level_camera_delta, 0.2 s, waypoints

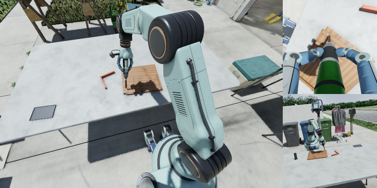R -105 482 436, -10 93 -35, -25 32 91, 28, tips 0 -23 146, 18 11 146, -18 12 146. Base. Head -14 62. Camera 650, 0 88 47, 100 0 0

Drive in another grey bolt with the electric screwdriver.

R479475532537501490486t500530483i466480473m533479474 B500500500 E499499
